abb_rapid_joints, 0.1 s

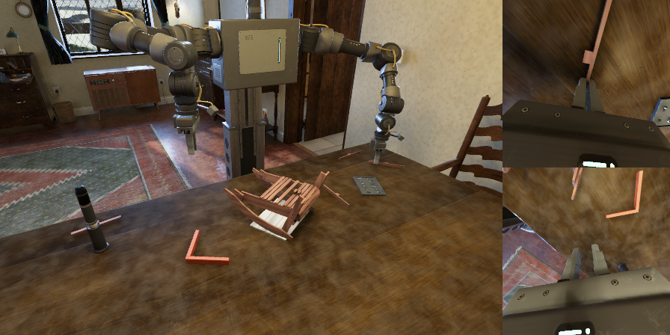R joints 111 58 -121 120 -73 3 -97, 432 -399 283, 0 0 -100, 91 -42 0, 22. L joints 70 63 -124 89 -38 -8 -21, 375 513 15, 0 -1 -100, 68 -73 0, 4. Torso joints 843. Base. Camera 1287 -552 657, -81 34 -47, 40 92 -2
T_ROB_R: MoveAbsJ [111.2,58.3,-121.4,119.5,-73.2,3.0,-96.6], vmax, fine, tool0;
T_ROB_R: g_MoveTo 21.9;
T_ROB_L: MoveAbsJ [69.9,62.6,-123.6,89.4,-38.4,-8.3,-21.2], vmax, fine, tool0;
T_ROB_L: g_MoveTo 3.9;
Set_torso [843.5];
Set_base [0.0,0.0,0.0];

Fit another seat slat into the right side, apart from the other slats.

T_ROB_L: MoveAbsJ [70.9,63.4,-123.4,90.7,-39.5,-8.6,-21.0], vmax, fine, tool0;
T_ROB_L: g_MoveTo 0.0;
